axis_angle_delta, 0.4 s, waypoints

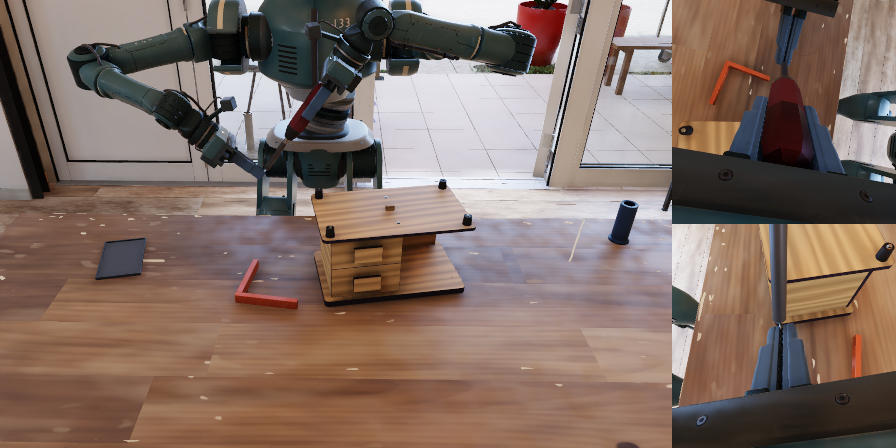R 394 -110 230, 0 76 -64, 97 15 18, 2. L 390 2 366, 0 -58 -82, -100 0 0, 31. Base. Camera 1442 70 753, -85 -1 -53, -2 100 0

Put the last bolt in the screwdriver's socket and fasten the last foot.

right position: -0.3 0.0 0.0; rotation: -0.04 0.79 -0.62 7.1; gripper: 0.0
left position: 0.1 0.0 0.1; rotation: -0.01 -0.57 -0.82 33.6; gripper: 0.0
base: 0.0 0.0 0.0
